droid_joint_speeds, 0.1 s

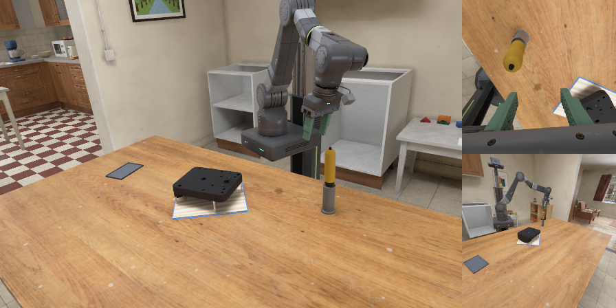R joints -74 42 61 -6 87 -18, 296 511 279, 5 -19 -98, 100 6 3, 60. Torso joints 449. Base. Camera 969 1173 630, -45 -80 -40, -85 52 -8

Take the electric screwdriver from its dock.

[-0.06, -0.07, 0.20, 0.30, -0.53, 0.07, 0.46, 0.000, 0.000, 0.000, 0.00]
